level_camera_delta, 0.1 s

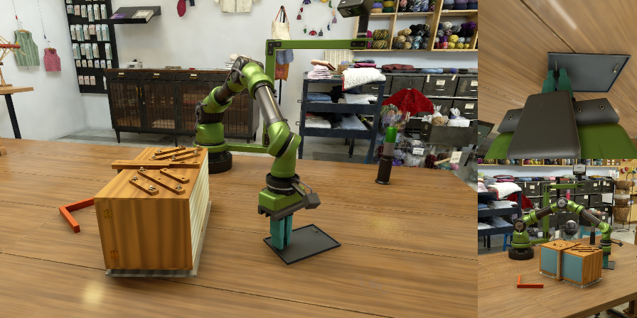R 95 377 544, 2 100 -3, 77 0 64, 11. Camera 400, 0 33 95, 100 -1 0

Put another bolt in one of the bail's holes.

R500502500
